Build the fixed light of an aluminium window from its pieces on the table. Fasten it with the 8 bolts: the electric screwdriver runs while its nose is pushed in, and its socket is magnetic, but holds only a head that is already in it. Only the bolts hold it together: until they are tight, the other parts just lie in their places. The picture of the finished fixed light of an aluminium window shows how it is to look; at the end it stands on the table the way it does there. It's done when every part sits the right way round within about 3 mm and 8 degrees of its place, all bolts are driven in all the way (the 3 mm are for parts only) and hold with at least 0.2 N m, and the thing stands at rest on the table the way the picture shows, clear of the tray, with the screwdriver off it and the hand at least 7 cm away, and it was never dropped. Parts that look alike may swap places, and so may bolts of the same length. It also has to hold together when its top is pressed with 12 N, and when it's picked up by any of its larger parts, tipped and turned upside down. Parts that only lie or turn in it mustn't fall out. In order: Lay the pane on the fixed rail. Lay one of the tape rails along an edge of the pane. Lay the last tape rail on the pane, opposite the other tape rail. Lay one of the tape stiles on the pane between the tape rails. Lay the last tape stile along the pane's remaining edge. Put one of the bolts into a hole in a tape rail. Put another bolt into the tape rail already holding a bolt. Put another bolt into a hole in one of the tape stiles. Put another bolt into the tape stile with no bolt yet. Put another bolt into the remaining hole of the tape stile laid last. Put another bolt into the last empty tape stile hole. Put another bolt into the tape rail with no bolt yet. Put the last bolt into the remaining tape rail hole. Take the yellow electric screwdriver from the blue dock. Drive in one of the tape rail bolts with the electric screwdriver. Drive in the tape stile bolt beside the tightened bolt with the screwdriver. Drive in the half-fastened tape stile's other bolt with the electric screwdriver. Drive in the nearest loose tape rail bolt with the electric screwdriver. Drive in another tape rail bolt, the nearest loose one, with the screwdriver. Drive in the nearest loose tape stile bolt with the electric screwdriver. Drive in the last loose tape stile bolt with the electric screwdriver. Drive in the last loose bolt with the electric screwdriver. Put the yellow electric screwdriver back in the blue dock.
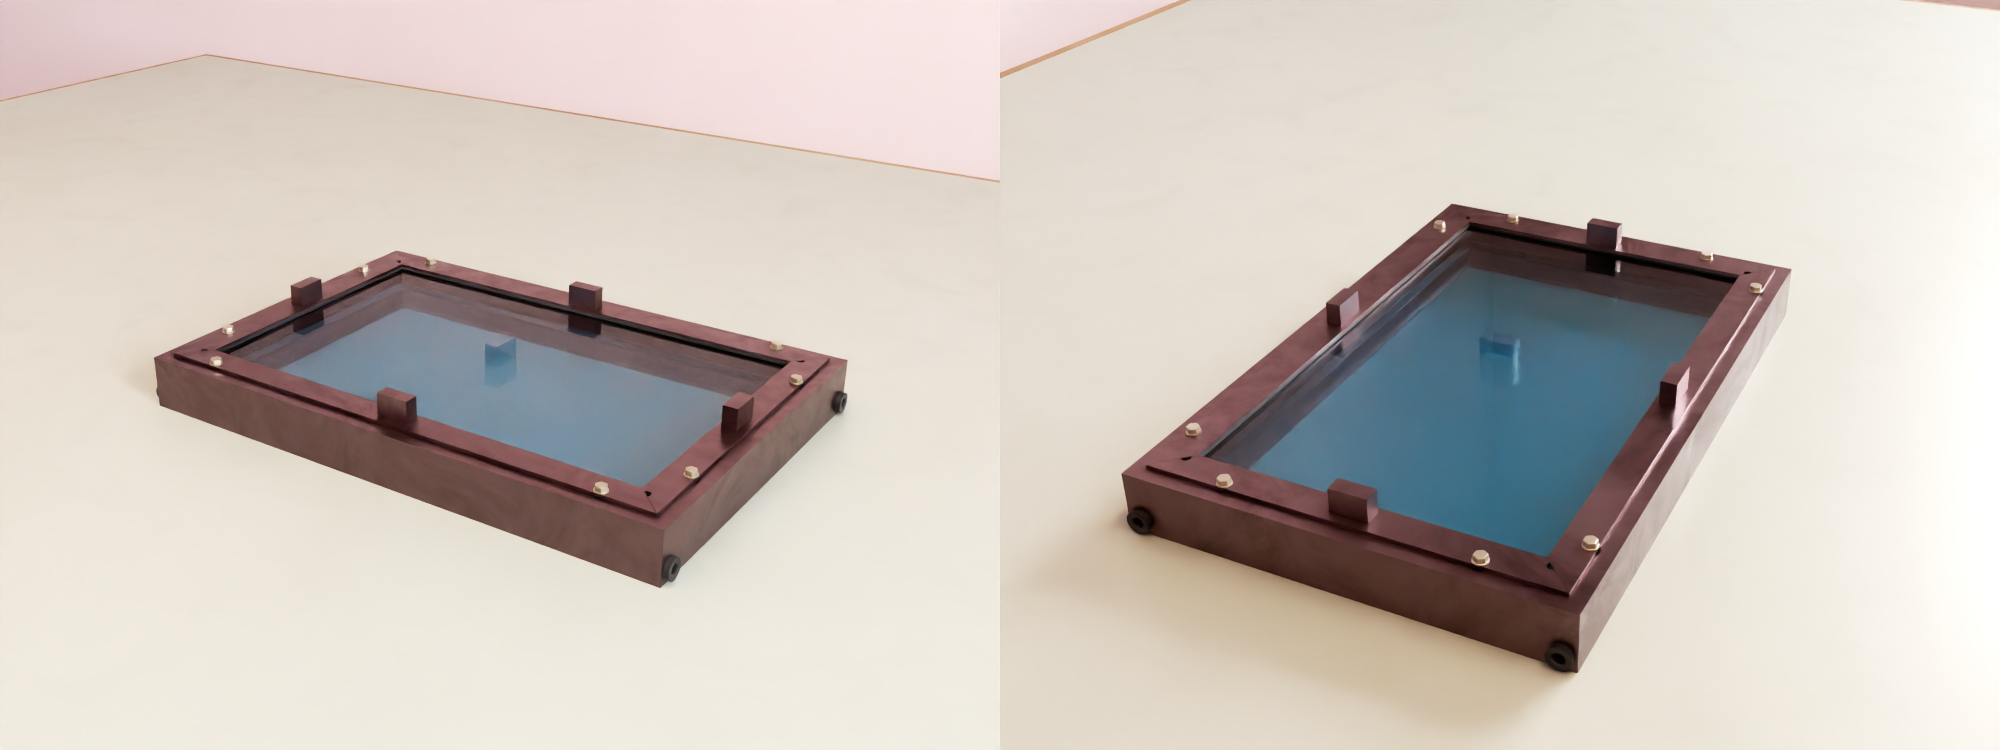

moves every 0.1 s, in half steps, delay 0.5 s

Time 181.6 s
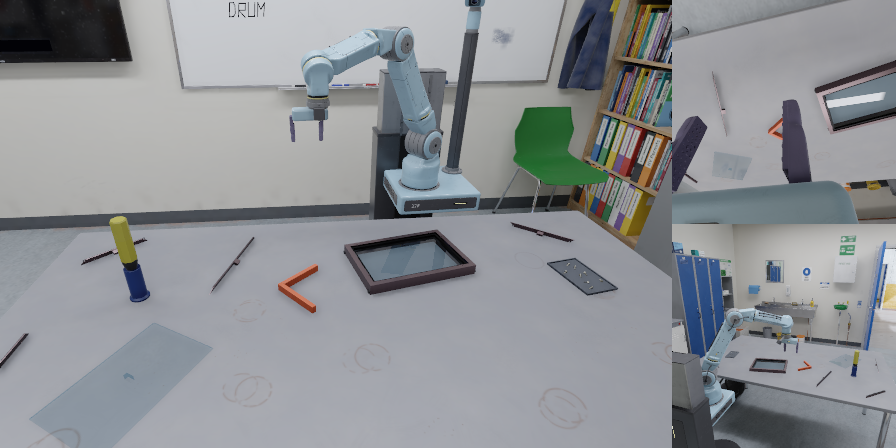C529 R486591552501600500599499511072e548528605

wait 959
R500500500500500500460
R500500500500500500460
R500500500500500500460
R500500500500500500460
R500500500500500500469
hold
hold
hold
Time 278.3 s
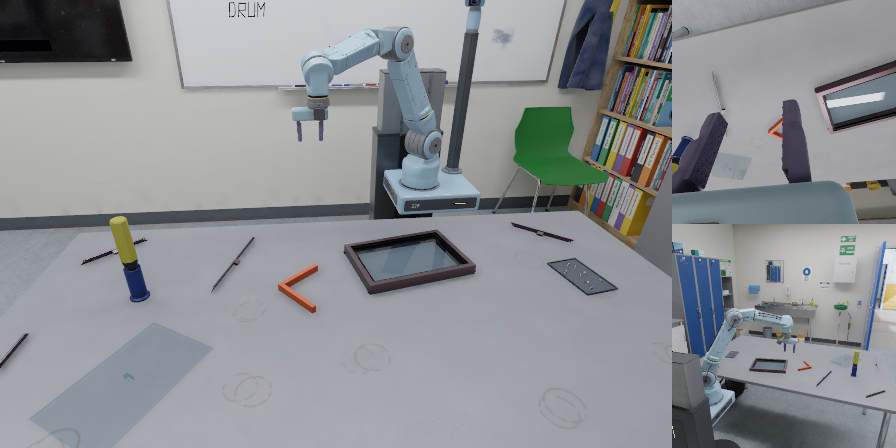C529 R486591552501600500599499511038e548528605

hold
hold
hold
hold
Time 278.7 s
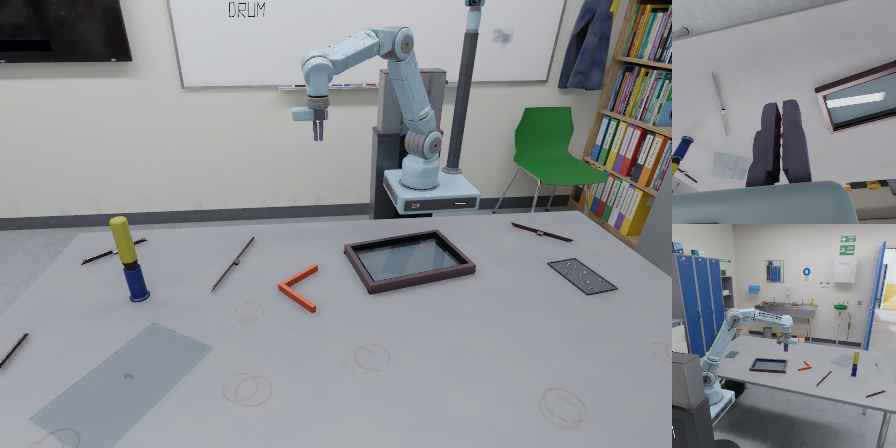C529 R486591552501600500599499511003e548528605

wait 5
B500499500
B500494500
B500488500
B499481500
B499474500
B500467500
B499461500
B498456501
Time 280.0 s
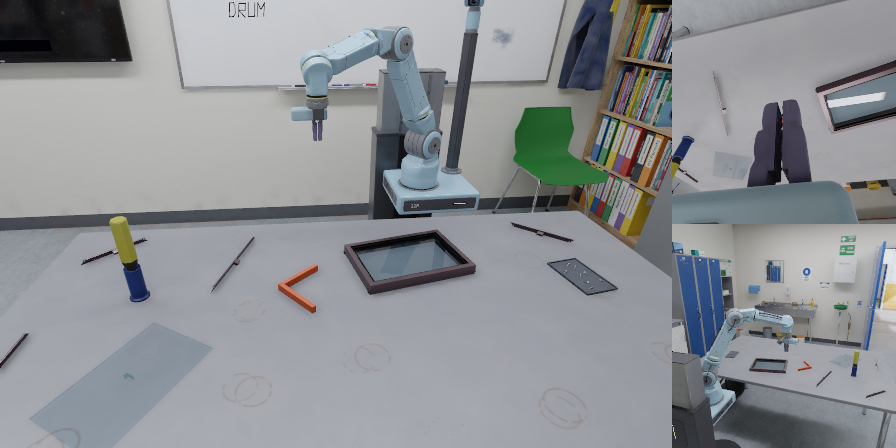C529 R483591551501600500599499511003e545528604

B499451501
B499447500
B498442500
B499437500
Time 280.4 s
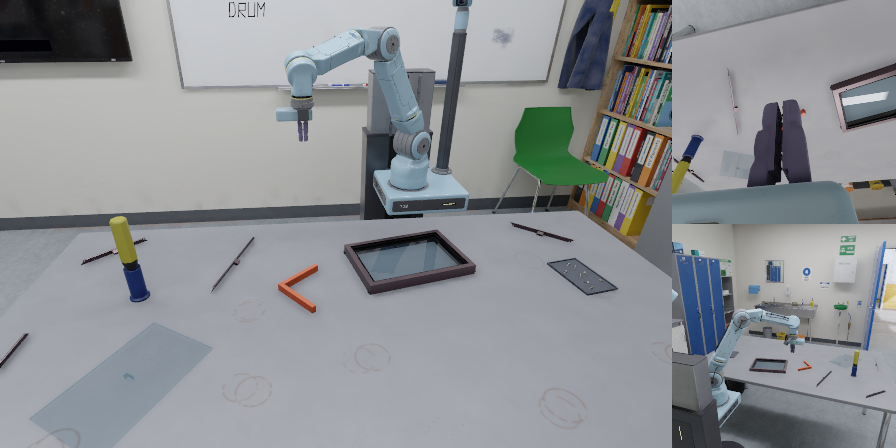C529 R471591550501600500599500511003e532528603

B499435501
B498433501
B498432500
B498430500
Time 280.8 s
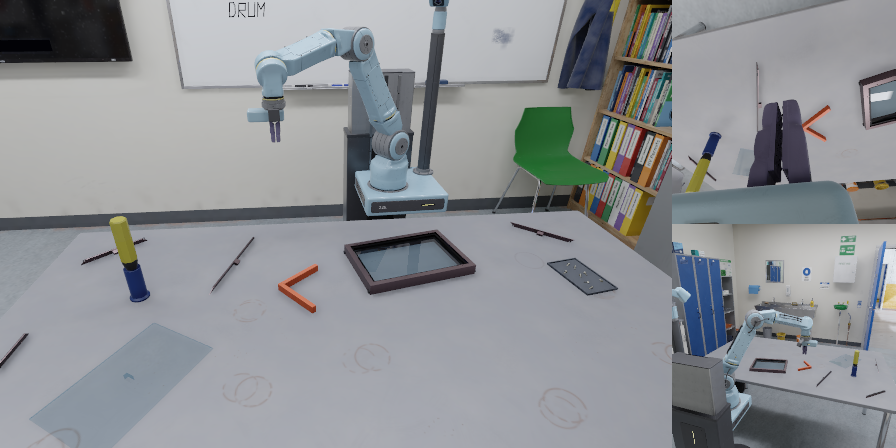C529 R444591548501600500599500512003e509528601

B498430500
B498431501
B498432501
B498434500
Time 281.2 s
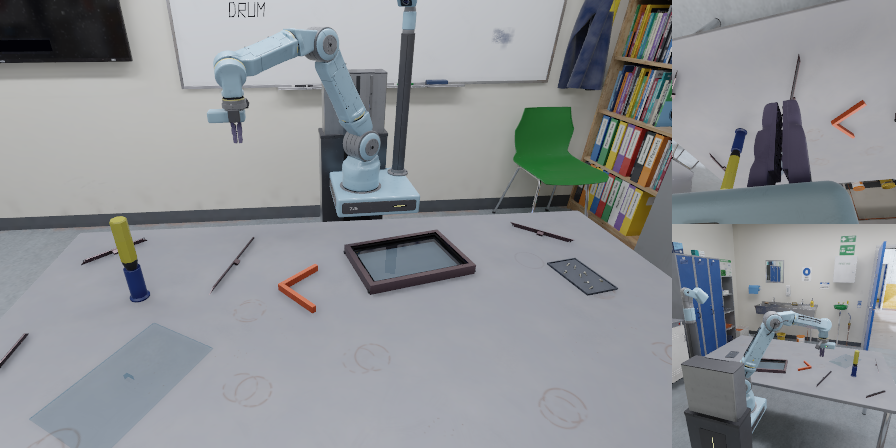C529 R419591545500600500599500512003e480528598

B499436500
B499438500
B498443501
B498448501
